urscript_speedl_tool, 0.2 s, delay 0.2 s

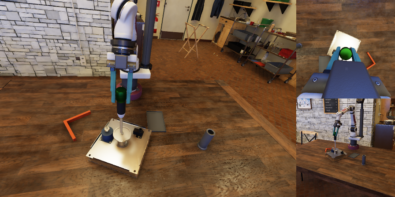R -56 281 336, 0 93 -36, -100 -1 -4, 35. Camera 1329, 7 62 78, 99 -11 0

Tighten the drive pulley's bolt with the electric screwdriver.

speedl(in_tool([-0.008, -0.003, 0.007, 0.00, 0.00, 0.00]), a=5)
rq_move(175)
